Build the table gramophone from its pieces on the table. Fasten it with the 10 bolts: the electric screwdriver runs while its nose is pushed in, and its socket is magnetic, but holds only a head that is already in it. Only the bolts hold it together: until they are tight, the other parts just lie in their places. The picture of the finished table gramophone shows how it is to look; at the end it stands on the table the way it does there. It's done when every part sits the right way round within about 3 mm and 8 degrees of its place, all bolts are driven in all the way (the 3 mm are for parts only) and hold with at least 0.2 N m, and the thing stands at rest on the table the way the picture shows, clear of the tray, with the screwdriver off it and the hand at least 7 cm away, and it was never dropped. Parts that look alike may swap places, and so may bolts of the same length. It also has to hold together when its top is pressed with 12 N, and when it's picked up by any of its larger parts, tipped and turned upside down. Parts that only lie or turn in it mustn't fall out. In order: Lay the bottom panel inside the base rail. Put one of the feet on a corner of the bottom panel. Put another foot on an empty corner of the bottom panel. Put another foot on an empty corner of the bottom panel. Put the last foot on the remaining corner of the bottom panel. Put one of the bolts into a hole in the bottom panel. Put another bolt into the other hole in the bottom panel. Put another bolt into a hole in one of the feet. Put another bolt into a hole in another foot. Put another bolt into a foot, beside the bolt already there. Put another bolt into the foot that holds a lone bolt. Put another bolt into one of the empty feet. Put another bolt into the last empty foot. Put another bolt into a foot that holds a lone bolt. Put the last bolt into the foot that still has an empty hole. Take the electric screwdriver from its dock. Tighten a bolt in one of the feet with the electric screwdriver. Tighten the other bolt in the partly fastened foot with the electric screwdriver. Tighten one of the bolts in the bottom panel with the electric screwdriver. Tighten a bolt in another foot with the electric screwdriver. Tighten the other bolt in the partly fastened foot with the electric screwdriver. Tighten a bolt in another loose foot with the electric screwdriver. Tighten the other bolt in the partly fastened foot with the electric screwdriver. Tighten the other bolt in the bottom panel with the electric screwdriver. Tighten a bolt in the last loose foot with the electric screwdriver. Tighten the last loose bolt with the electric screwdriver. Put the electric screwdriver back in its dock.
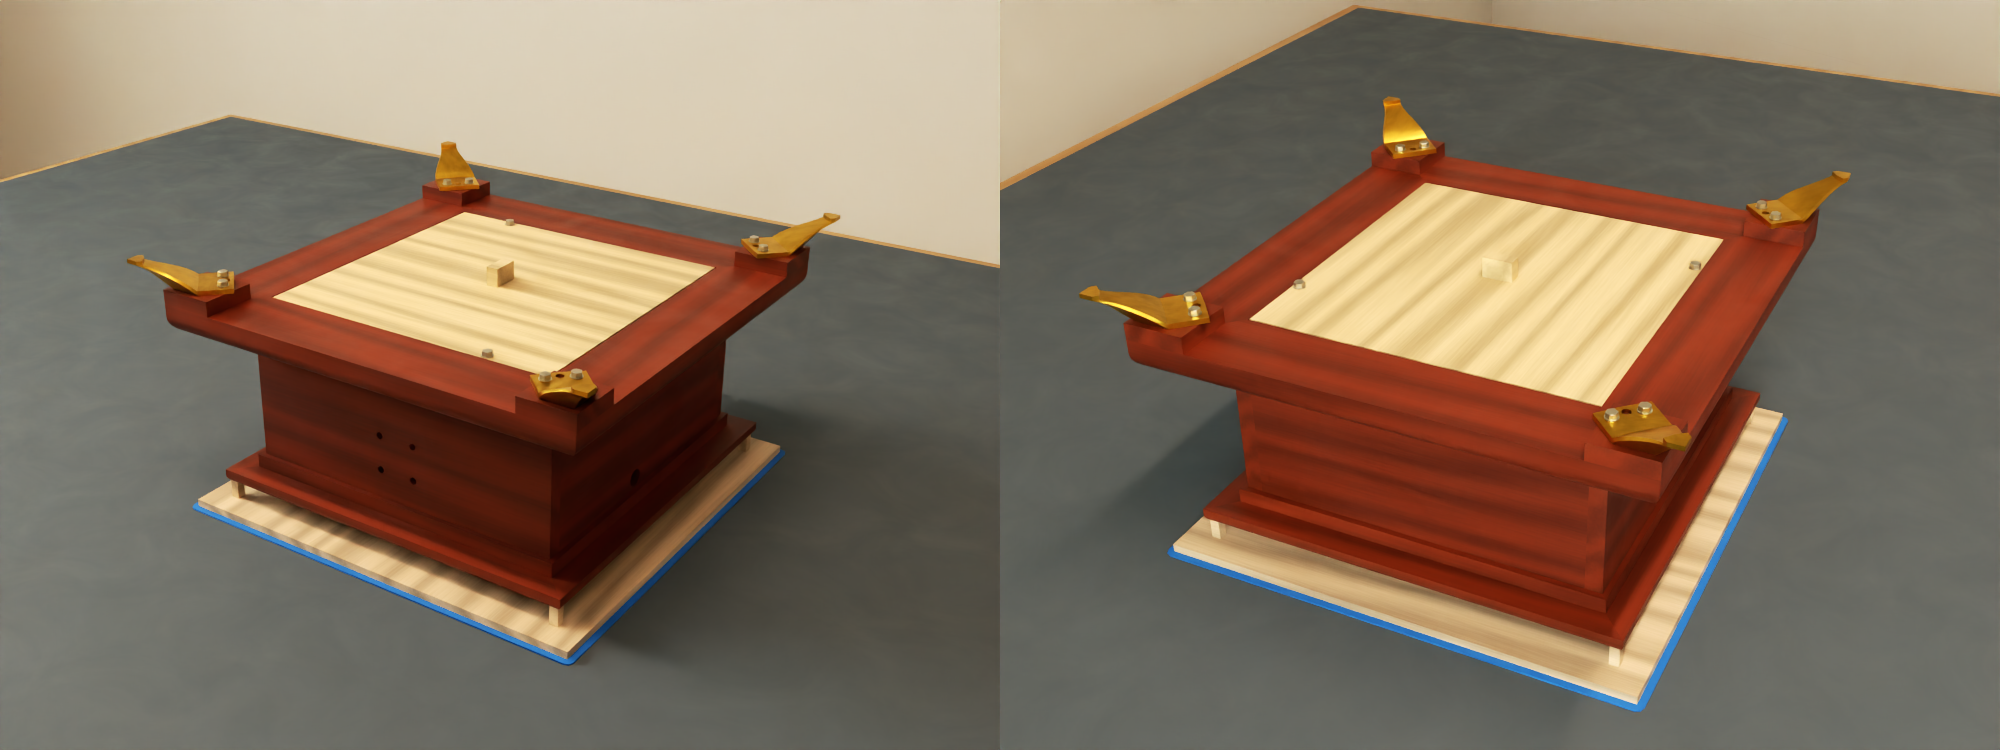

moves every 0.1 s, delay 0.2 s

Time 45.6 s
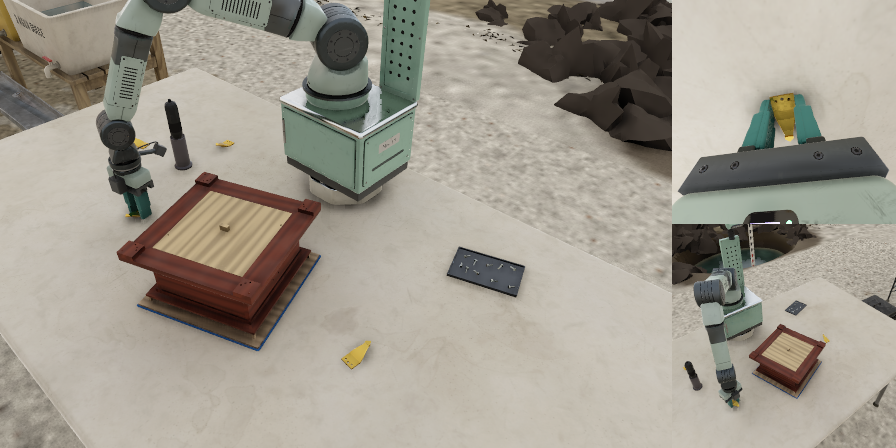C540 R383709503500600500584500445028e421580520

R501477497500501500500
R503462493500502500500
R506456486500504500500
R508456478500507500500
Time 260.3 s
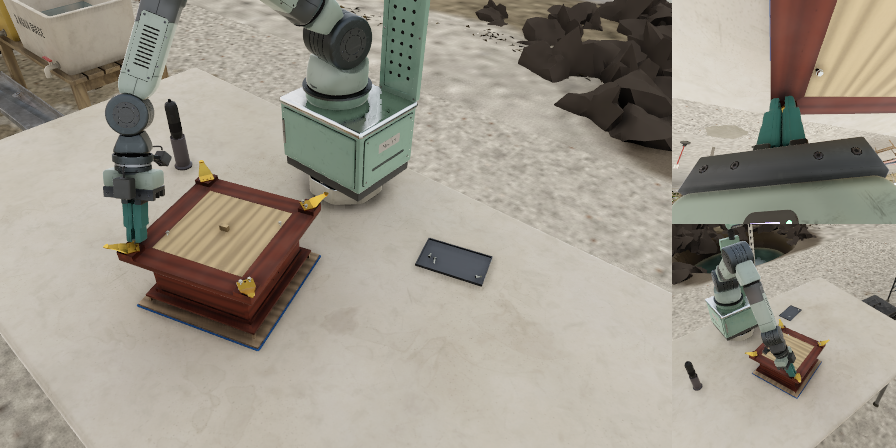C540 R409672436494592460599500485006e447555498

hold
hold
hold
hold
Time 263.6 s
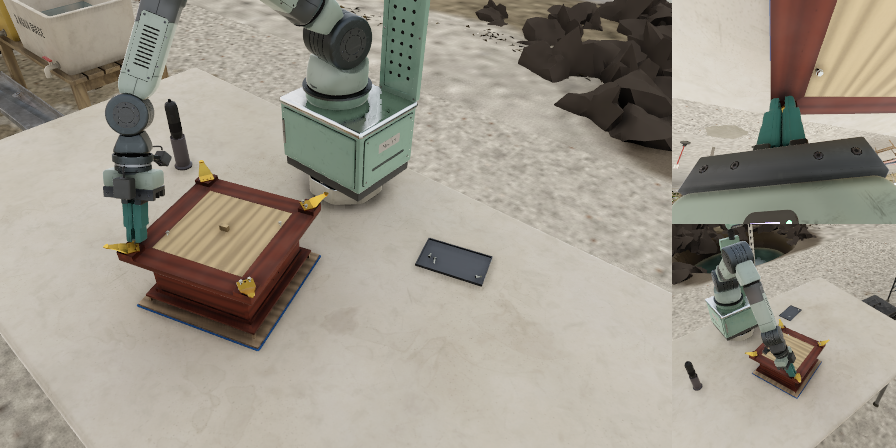C540 R409672436494592460599500485006e447555498

hold
hold
hold
hold
hold
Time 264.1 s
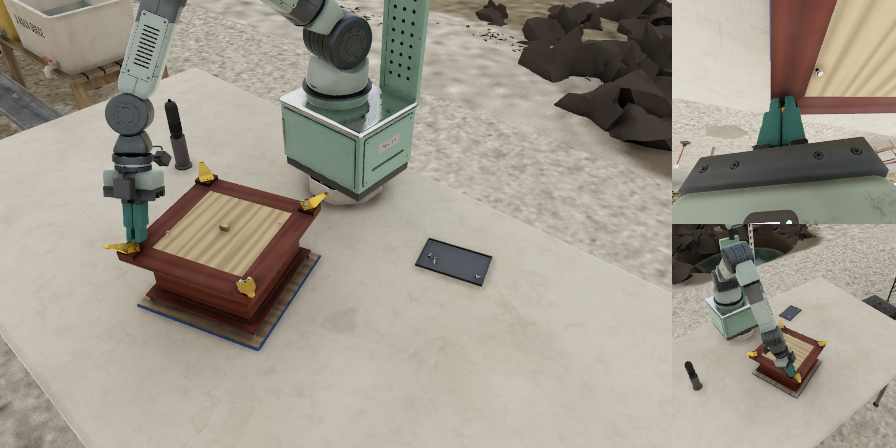C540 R409672436494592460599500485006e447555498

hold
hold
hold
hold
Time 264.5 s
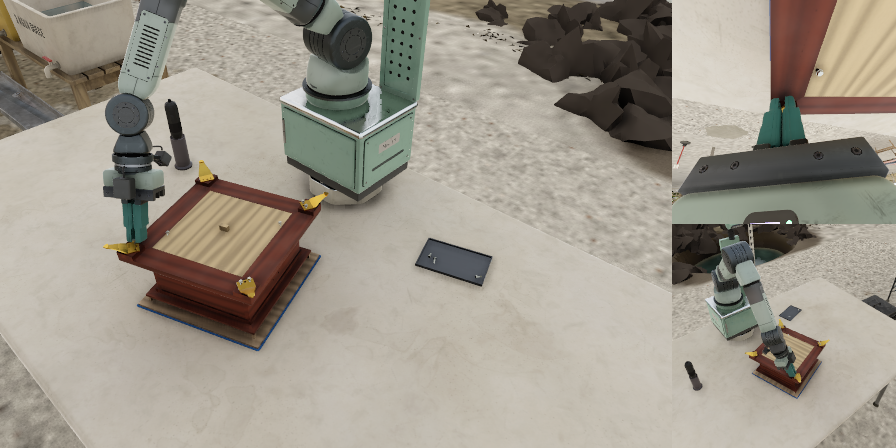C540 R409672436494592460599500485006e447555498

hold
hold
R500500500500500500514
R500500500500500500505
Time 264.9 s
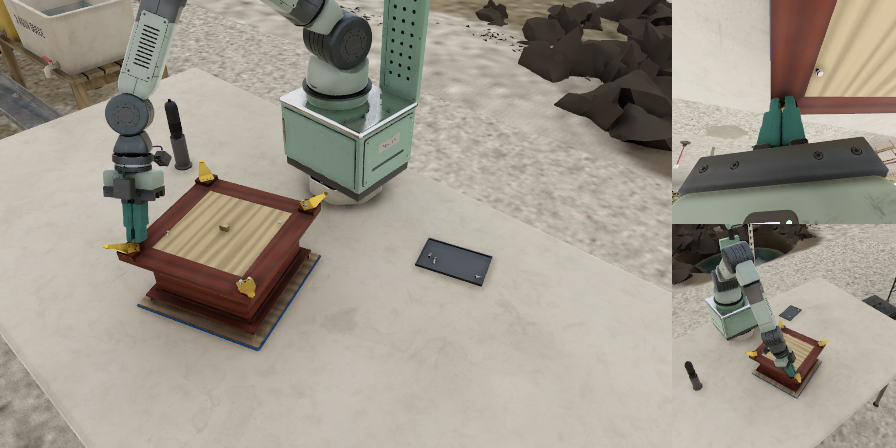C540 R409672436494592460599500485006e447555498

hold
hold
hold
hold
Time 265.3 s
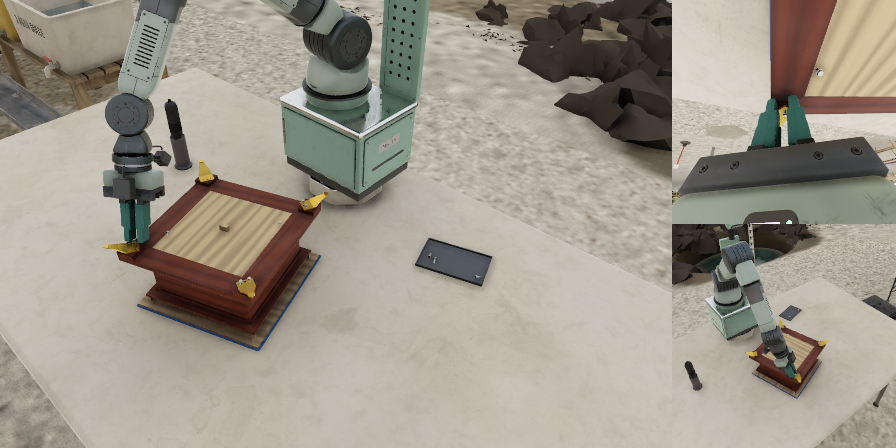C540 R409672436494592460599500485011e448555498

hold
R500499499
R500496499
R501491500
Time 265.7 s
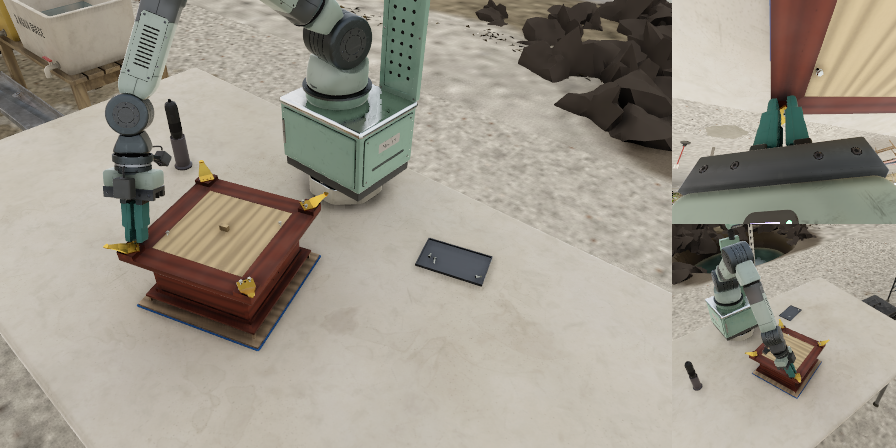C540 R409672436494592460599500485011e448555498

R511488501501502497519e515490496
R530487502504506491500
R546489502506509486500
R552492504507510485500
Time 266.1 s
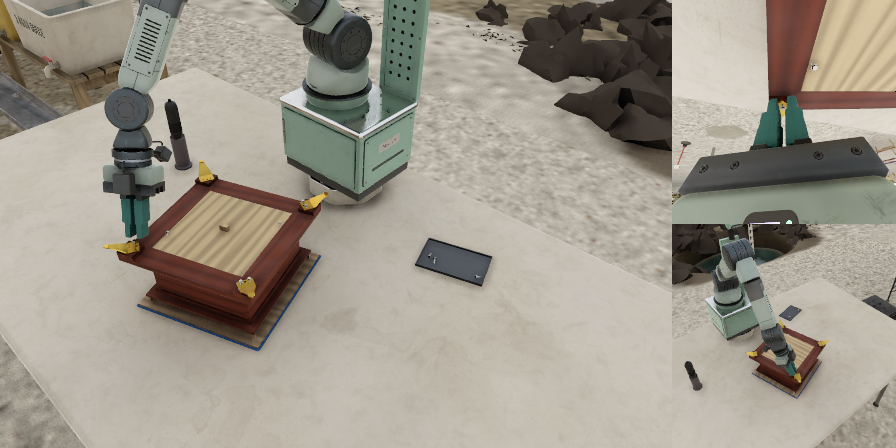C540 R413668436497592462598496483015e454551496

R554495504507509486500
R555498504508509487500
R555499504508508488500
R555499504507508488500
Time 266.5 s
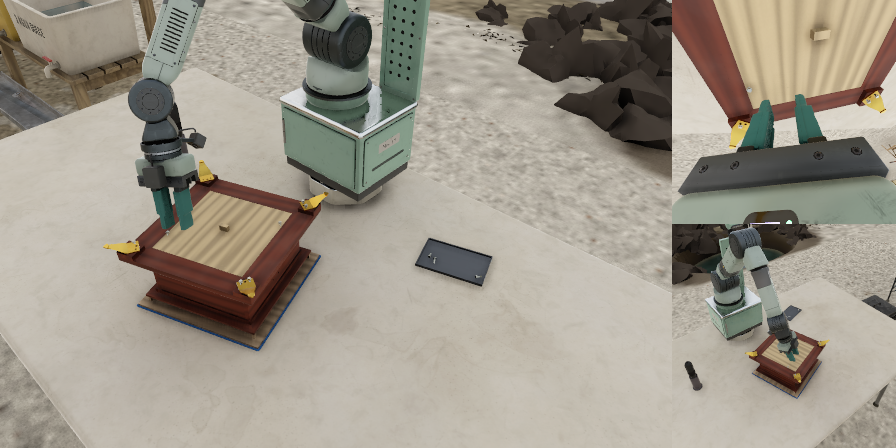C540 R435664438512595470592479468030e465546493

R553500504507508489500
R554500502508508489500
R553500501508507489500
R555501503508507489500
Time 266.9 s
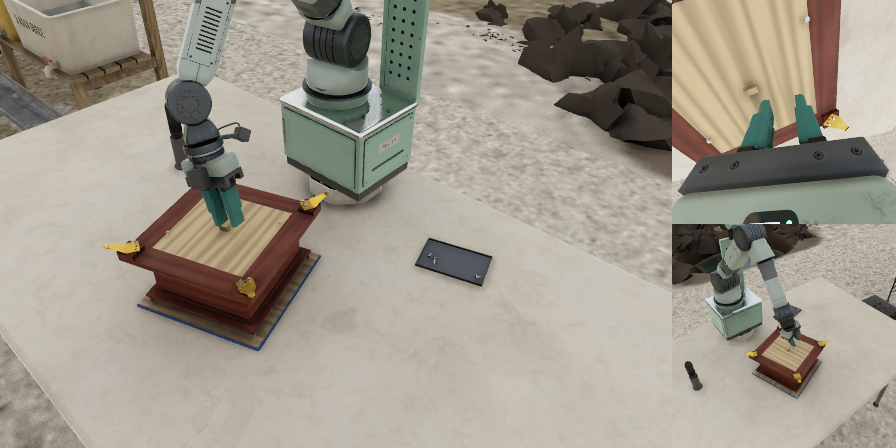C540 R459664440524595479583468454030e474543491

R552503504508507490500
R556504504509507490500
R555504503509507491500
R553505503508507491500
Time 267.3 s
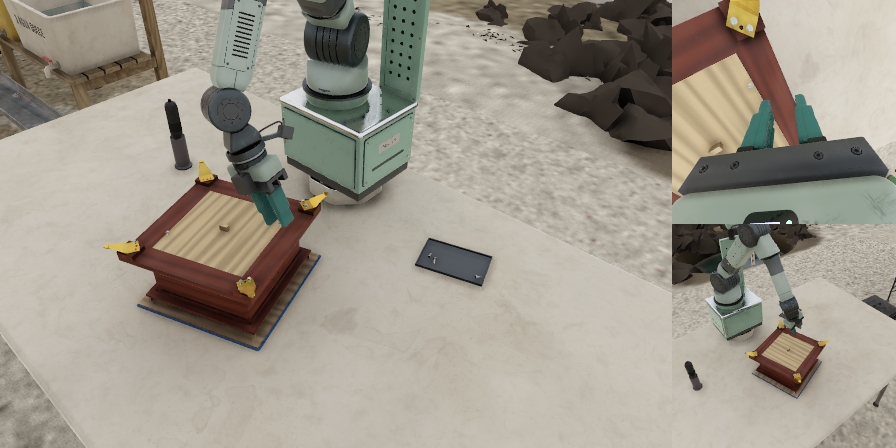C540 R482665441537592487571463441030e481543488

R553507503509507491500e515506487
R553508503509507491500
R553508503509507491500
R554509503510507491500
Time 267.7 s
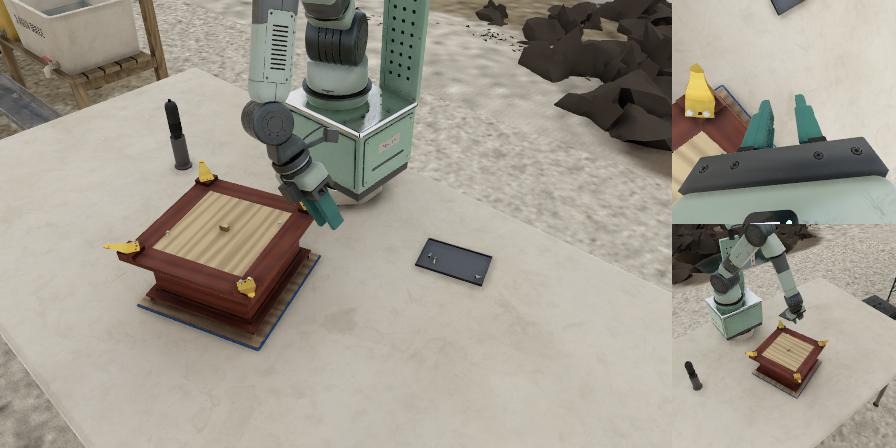C540 R506668442548588495560464428030e488545483

R553509503510506491500
R551510503510506492500
R552512504510506492500
R552514504510506492500e514521479
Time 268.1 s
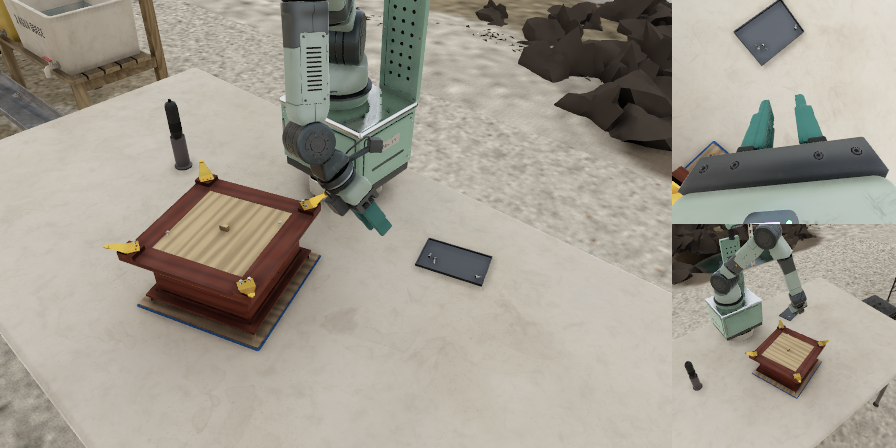C540 R529672444559581502547468418030e493551475

R551516504511506492500
R549518503512506492500
R546521503512506492500
R546524503512506492500
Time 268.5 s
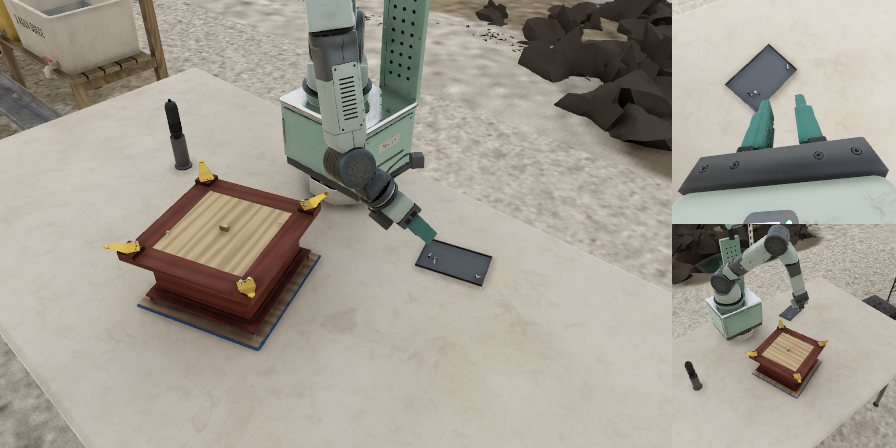C540 R554679446569572511535480409030e499561466

R543526502512506492500
R540531502513506492500
R531533502511504493500
R520533501507502496500
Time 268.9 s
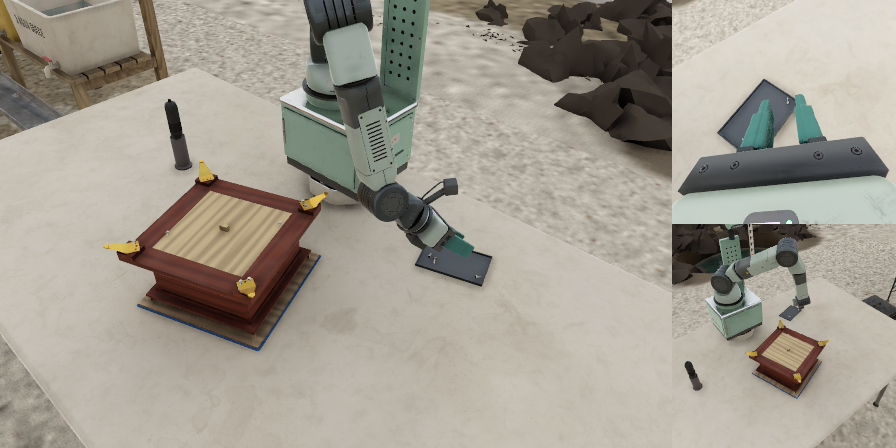C540 R571689447577562517527493404030e504580455

R508526499e507527492
R502515499500501500500
R500505499
hold
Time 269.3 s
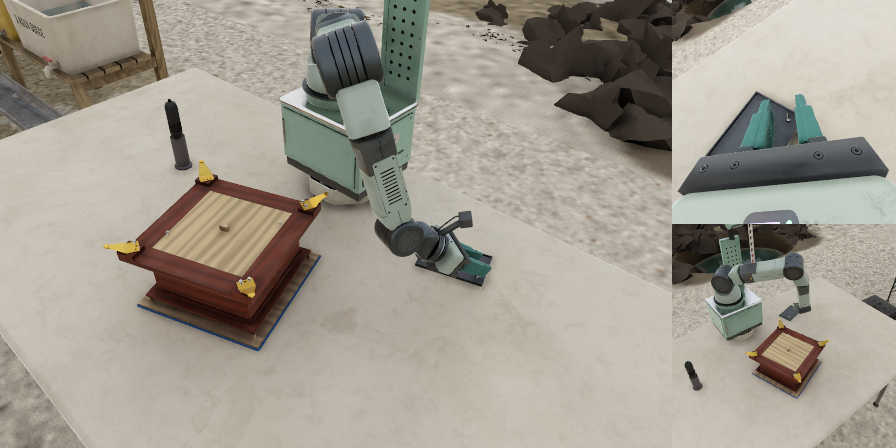C540 R579702448580556520524500403030e508592451

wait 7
R500500500500500500480
hold
R500500501
hold
hold
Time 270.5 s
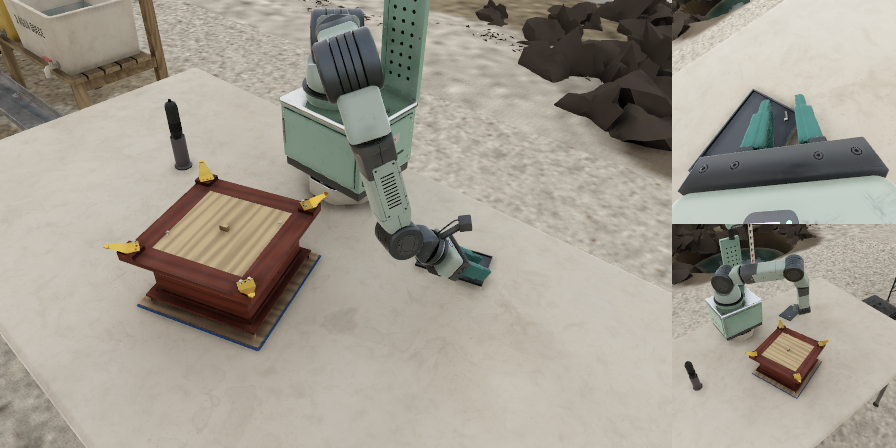C540 R579702448580556519523500403030e507593451

hold
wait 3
R501501500
R501503500
R500505500
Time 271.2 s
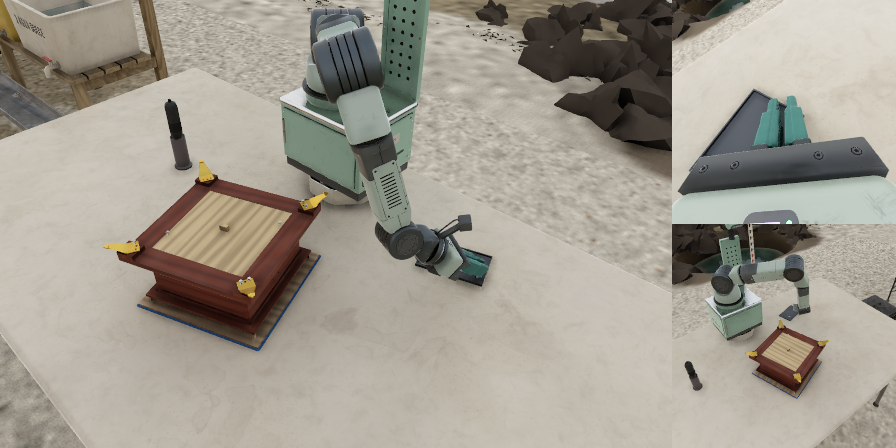C540 R579702448580556519523500403010e507593451

R500506500
R500505500
R500505500
R500504499
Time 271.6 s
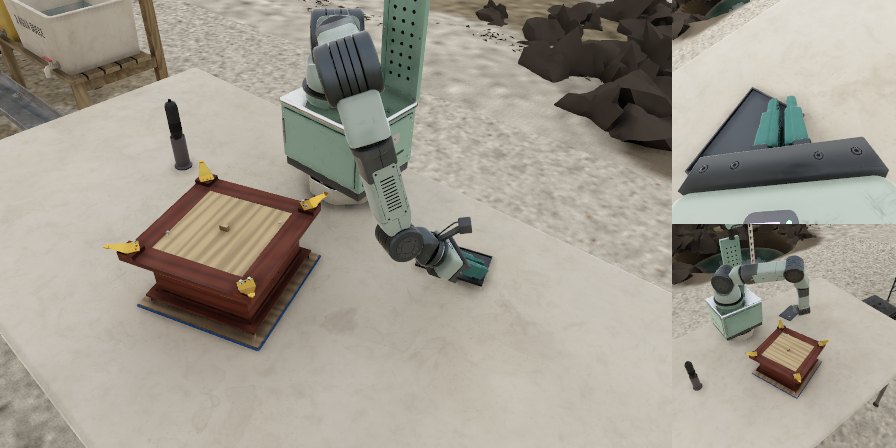C540 R579704448580556519523500403010e507595451

R500503500
R500503500
hold
R500500500
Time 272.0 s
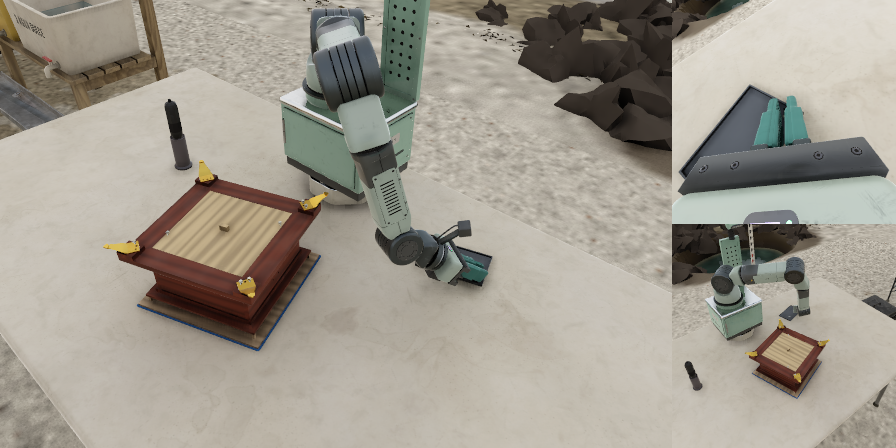C540 R579706448580556519523500403010e507596450

hold
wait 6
R500501500500500500490
R500502500
hold
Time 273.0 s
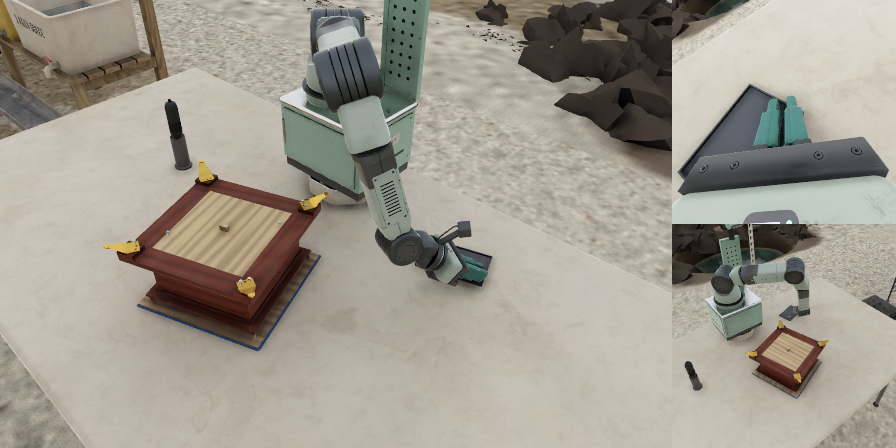C540 R579706448580556519523500403010e507596450

hold
R500502500500500500500
hold
hold
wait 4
